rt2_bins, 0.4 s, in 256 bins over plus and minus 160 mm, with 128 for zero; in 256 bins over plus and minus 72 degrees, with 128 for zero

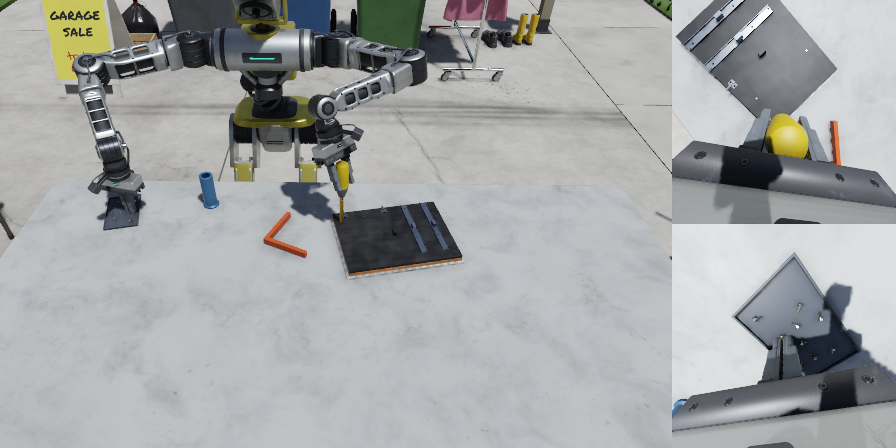R 417 -387 15, 0 0 -100, -26 -97 0, 2. L 485 245 166, 27 27 -93, 71 -70 0, 37. Base. Camera 1570 227 978, -75 0 -66, -1 100 0

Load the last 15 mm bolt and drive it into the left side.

0 128 128 128 128 128 128 255 128 128 128 128 128 128 191 128 128 128
